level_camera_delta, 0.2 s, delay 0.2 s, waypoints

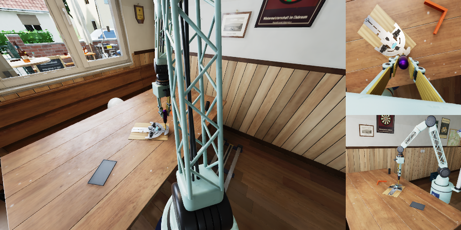R -60 505 695, 0 100 1, 84 0 54, 34. Base. Head -56 37. Camera 1456, 0 60 80, 100 0 0

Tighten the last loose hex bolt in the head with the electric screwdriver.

R500504500500501500466 B500501500 E503500
